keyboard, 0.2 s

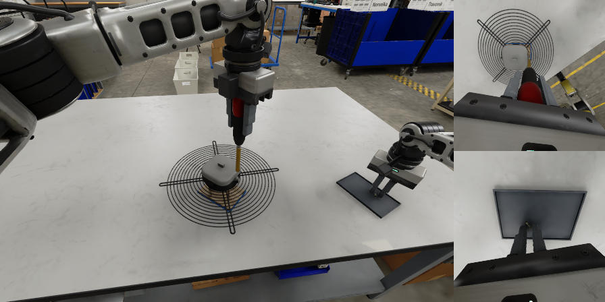R 461 479 382, 0 100 -1, -67 1 74, 13. L 28 229 361, 1 100 0, 67 0 -74, 35. Base. Head 0 40. Camera 1255, 0 64 77, 100 0 0

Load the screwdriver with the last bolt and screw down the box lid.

R> f1 L> x10
